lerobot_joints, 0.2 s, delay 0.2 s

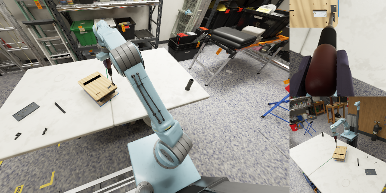R joints -25 42 -20 56 -13 99 117, 660 184 290, 1 8 -100, 65 -76 -5, 34. Torso joints 452. Base. Camera 11 159 673, 59 -21 -78, -34 -94 0
{"j1.pos": -24.7, "j2.pos": 42.1, "j3.pos": -19.7, "j4.pos": 56.3, "j5.pos": -12.9, "j6.pos": 99.1, "j7.pos": 117.2, "grip.pos": 47, "t1.pos": 451.9, "forward.pos": 0.0, "left.pos": 0.0, "turn_left.pos": 0.0}

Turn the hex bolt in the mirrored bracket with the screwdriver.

{"j1.pos": -21.9, "j2.pos": 44.3, "j3.pos": -15.0, "j4.pos": 51.0, "j5.pos": -17.3, "j6.pos": 103.6, "j7.pos": 98.6, "grip.pos": 35, "t1.pos": 452.0, "forward.pos": 0.0, "left.pos": 0.0, "turn_left.pos": 0.0}
